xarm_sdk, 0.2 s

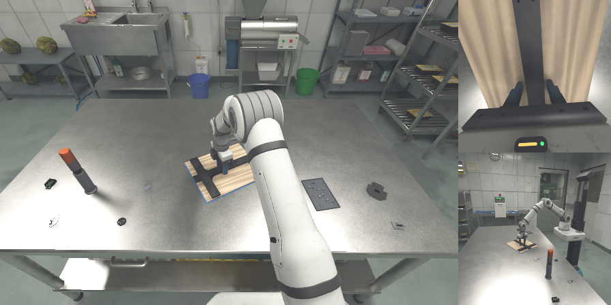R 666 186 20, -1 0 -100, -87 -49 1, 50. Base. Head 0 43. Camera 6 151 731, 73 0 -69, 1 -100 0
arm.set_servo_cartesian([665.5, 185.7, 20.2, 179.6, 0.2, -60.9])
arm.set_gripper_position(385)
base.move(0.0, 0.0, 0.0)
head.move(0.4, 43.2)

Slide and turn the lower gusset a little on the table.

arm.set_servo_cartesian([664.8, 185.7, 19.8, 180.0, -0.1, -60.9])
arm.set_gripper_position(76)
